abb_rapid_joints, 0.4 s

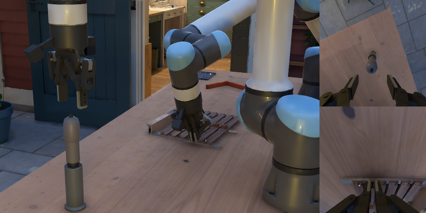R joints 55 48 65 92 100 155, 375 197 39, -6 -38 -92, 99 -13 -1, 6. L joints -42 1 103 104 90 25, 511 643 256, 0 0 -100, 92 -39 0, 63. Camera 13 1418 513, 35 -89 -29, -93 -37 1
T_ROB_R: MoveAbsJ [55.4,48.2,64.6,92.1,100.2,154.6], vmax, fine, tool0;
T_ROB_R: g_MoveTo 5.9;
T_ROB_L: MoveAbsJ [-41.9,0.8,102.7,103.6,89.8,25.1], vmax, fine, tool0;
T_ROB_L: g_MoveTo 62.6;

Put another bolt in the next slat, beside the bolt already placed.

T_ROB_R: MoveAbsJ [55.4,48.3,64.8,92.5,100.2,154.6], vmax, fine, tool0;
T_ROB_R: g_MoveTo 0.0;
